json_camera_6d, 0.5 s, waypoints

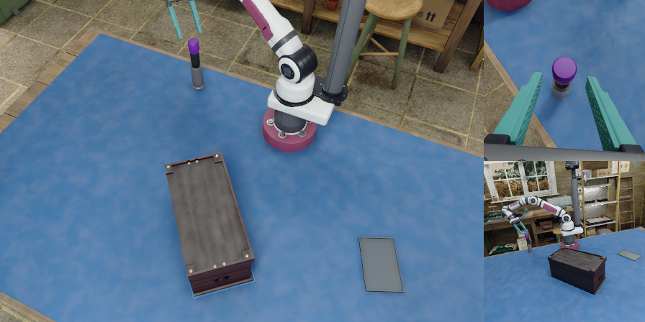R -164 -404 1321, 26 91 32, -91 35 -24, 54. Camera 1068, 0 -57 -82
{"arm": {"position": [-0.164, -0.404, 1.321], "rotation": [0.331, 0.224, -0.917, -0.906, 0.345, -0.243], "gripper": 0.054}}

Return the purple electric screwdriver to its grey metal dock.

{"done": true}
